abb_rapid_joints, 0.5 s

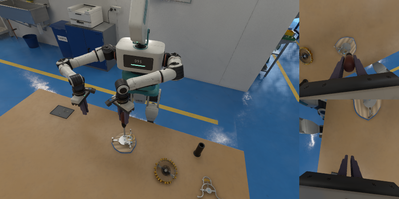R joints 71 57 -63 107 -97 104 -38, 440 -290 153, 0 0 -100, 100 -9 0, 12. L joints 109 4 -106 71 -67 83 32, 499 -16 203, 0 0 -100, -52 -85 0, 35. Torso joints 330. Base. Camera 1089 166 954, -73 -5 -68, -13 99 7
T_ROB_R: MoveAbsJ [71.1,56.8,-62.9,107.4,-96.7,103.6,-37.7], vmax, fine, tool0;
T_ROB_R: g_MoveTo 11.8;
T_ROB_L: MoveAbsJ [109.2,3.6,-106.4,70.6,-67.0,82.9,31.6], vmax, fine, tool0;
T_ROB_L: g_MoveTo 35.0;
Set_torso [330.4];
Set_base [0.0,0.0,0.0];

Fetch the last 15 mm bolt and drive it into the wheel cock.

T_ROB_R: MoveAbsJ [71.1,56.8,-62.9,107.3,-96.7,103.6,-37.8], vmax, fine, tool0;
T_ROB_L: MoveAbsJ [108.6,3.5,-106.7,70.7,-67.3,82.4,31.6], vmax, fine, tool0;
T_ROB_L: g_MoveTo 25.0;
